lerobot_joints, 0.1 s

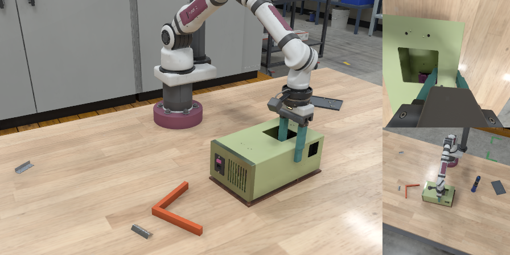R joints -7 48 78 -17 63 -106, 486 61 88, 0 0 -100, 99 10 0, 42. Camera 1120 -579 583, -78 44 -44, 49 87 0
{"j1.pos": -7.3, "j2.pos": 47.8, "j3.pos": 77.7, "j4.pos": -17.4, "j5.pos": 63.1, "j6.pos": -105.6, "grip.pos": 52}

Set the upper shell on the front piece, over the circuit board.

{"j1.pos": -7.1, "j2.pos": 48.0, "j3.pos": 78.1, "j4.pos": -17.0, "j5.pos": 62.4, "j6.pos": -105.6, "grip.pos": 67}
